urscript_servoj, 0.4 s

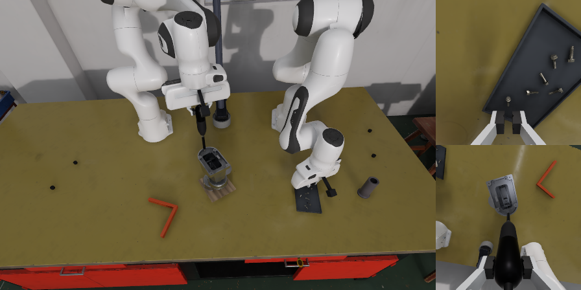R joints 6 -30 32 134 16 72 14, 366 -73 394, 0 -1 -100, 26 -97 1, 33. L joints 12 17 -8 157 20 7 -175, 439 362 33, 0 0 -100, 34 -94 0, 9. Camera 969 -6 884, -67 -2 -74, 2 100 -4
servoj([0.1011, -0.5177, 0.5596, 2.3437, 0.2773, 1.2608, 0.2517]) # right
rq_move(151) # right
servoj([0.2174, 0.2973, -0.1396, 2.7360, 0.3575, 0.1197, -3.0629]) # left
rq_move(225) # left

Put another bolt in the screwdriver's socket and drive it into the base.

servoj([0.1017, -0.5161, 0.5615, 2.3519, 0.2783, 1.2506, 0.2519]) # right
rq_move(183) # right
servoj([0.1745, 0.3372, -0.0906, 2.7295, 0.3808, 0.0834, -3.0821]) # left
rq_move(224) # left
